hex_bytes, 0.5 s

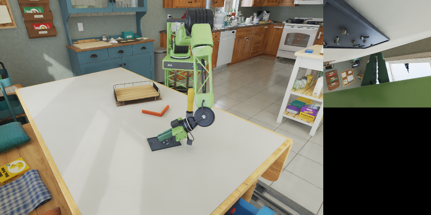R -21 559 748, -87 49 1, -2 0 -100, 6. Base. Camera 600, 0 47 89, 100 1 0

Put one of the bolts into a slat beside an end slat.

6DF81276B800800800FFF800800800
